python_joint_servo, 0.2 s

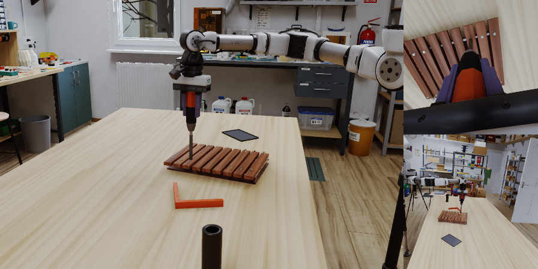R joints 54 96 -89 83 -85 92 -47, 813 -120 207, 1 0 -100, 97 -24 1, 31. Torso joints 658. Base. Camera 604 1042 494, 14 -95 -29, -99 -15 1
arm.servo_j([0.937, 1.670, -1.549, 1.451, -1.483, 1.601, -0.813])
arm.gripper.move(0.031)
torso.move(0.658)
base.move(0.000, 0.000, 0.000)

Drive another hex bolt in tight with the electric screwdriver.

arm.servo_j([0.934, 1.668, -1.548, 1.444, -1.475, 1.607, -0.817])
arm.gripper.move(0.000)
